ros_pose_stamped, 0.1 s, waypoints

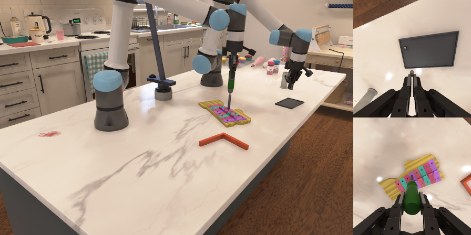R 400 29 204, 0 -1 -100, 54 -84 1, 29. L 567 411 93, -11 15 -98, -28 -95 -12, 3. Camera 979 -1115 516, -57 72 -39, 78 62 1
right_pose: {position: {x: 0.4003, y: 0.0287, z: 0.2042}, orientation: {x: 0.960, y: 0.280, z: 0.000, w: 0.004}}
right_gripper: {position: 0.0288}
left_pose: {position: {x: 0.5670, y: 0.4113, z: 0.0933}, orientation: {x: -0.986, y: 0.140, z: 0.064, w: 0.068}}
left_gripper: {position: 0.0028}

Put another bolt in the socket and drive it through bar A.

right_pose: {position: {x: 0.3998, y: 0.0295, z: 0.1982}, orientation: {x: 0.961, y: 0.276, z: 0.000, w: 0.003}}
right_gripper: {position: 0.0000}
left_pose: {position: {x: 0.5645, y: 0.3868, z: 0.1025}, orientation: {x: -0.984, y: 0.173, z: 0.006, w: 0.035}}
left_gripper: {position: 0.0018}
